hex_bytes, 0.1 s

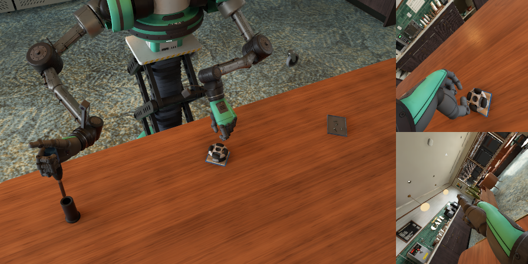R -365 745 616, 24 -17 -96, -97 -11 -23, 0, tips 65 95 80, 22 48 79, 5 46 78, -12 44 76, -30 53 79. L 92 935 930, 1 100 1, -48 0 88, 10, tips 18 -29 106, 18 -64 108, 7 -44 74, -10 -40 66, -21 -39 60. Base. Camera 1810, 1 70 71, 100 -2 0

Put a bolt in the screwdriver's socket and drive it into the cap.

800800800800800800FFF800800800800800800800800800800800800800800800800800800800800800F0A80080080080581E7F3800800800800800800800800800800800800
